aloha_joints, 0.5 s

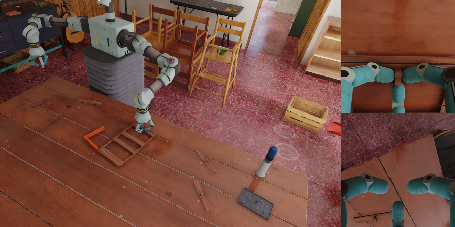R joints 88 65 -88 119 -126 111 64, 415 -328 140, 0 0 -100, -69 72 0, 30, tips 0 -23 133, 20 11 133, -20 11 132. L joints 60 85 -81 93 -119 84 106, 357 574 12, -2 2 -100, -51 86 3, 13, tips 0 15 133, 13 -7 133, -12 -7 133. Torso joints 311. Base. Camera 1140 1224 997, -66 -39 -64, -57 82 8
[1.052, 1.480, -1.411, 1.622, -2.080, 1.470, 1.845, 0.09, 0.000, 0.015, 0.133, 0.013, -0.007, 0.133, -0.012, -0.007, 0.133, 1.544, 1.134, -1.528, 2.070, -2.205, 1.936, 1.112, 0.21, 0.000, -0.023, 0.133, 0.020, 0.011, 0.133, -0.020, 0.011, 0.132, 0.311, 0.000, 0.000, 0.000]

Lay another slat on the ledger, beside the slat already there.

[1.059, 1.483, -1.407, 1.628, -2.084, 1.483, 1.841, 0.14, 0.000, 0.018, 0.133, 0.015, -0.009, 0.133, -0.015, -0.009, 0.133, 1.543, 1.136, -1.526, 2.071, -2.204, 1.934, 1.113, 0.21, 0.000, -0.023, 0.133, 0.019, 0.011, 0.133, -0.020, 0.011, 0.133, 0.311, 0.000, 0.000, 0.000]
